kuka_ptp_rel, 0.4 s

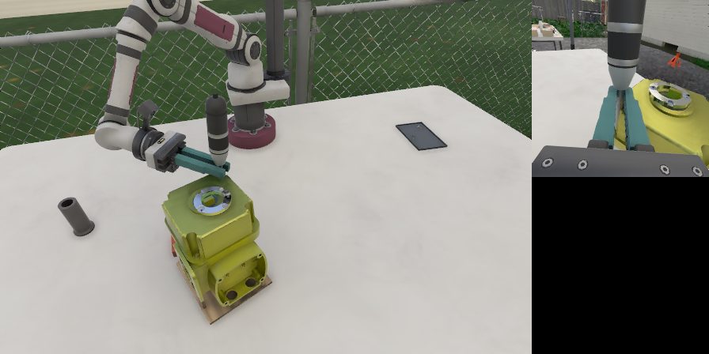R joints 48 50 96 36 111 -4, 418 -123 206, 54 83 -15, 84 -54 1, 10. Camera 866 -125 561, -74 15 -65, 22 97 -4

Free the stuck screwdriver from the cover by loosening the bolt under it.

PTP_REL {A1 -1.43, A2 4.46, A3 -10.54, A4 -10.56, A5 9.27, A6 -1.00}
GRIP(0.0)
